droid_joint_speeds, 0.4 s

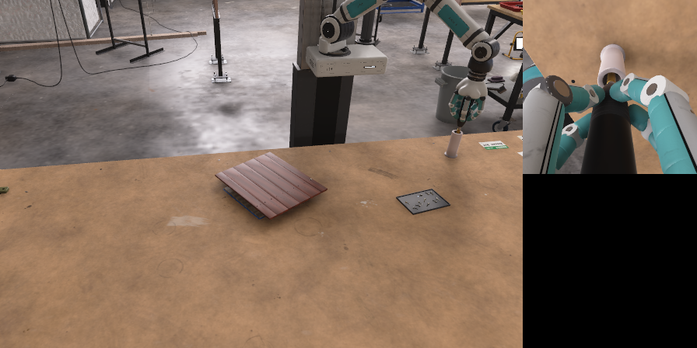R joints -35 43 79 0 60 110, 570 360 175, -4 -2 -100, 26 -97 1, 27, tips 0 -21 146, 19 -12 146, 17 14 146, -7 20 145, -20 0 145. Torso joints 672. Base. Camera 1864 -585 864, -82 11 -56, 14 99 0

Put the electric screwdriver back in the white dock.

[0.00, 0.05, 0.03, 0.00, -0.08, 0.00, 0.92, 0.000, 0.000, 0.000, 0.000, 0.000, 0.000, 0.000, 0.000, 0.000, 0.000, 0.000, 0.000, 0.000, 0.000, 0.000, 0.000, 0.000, 0.000, 0.000]
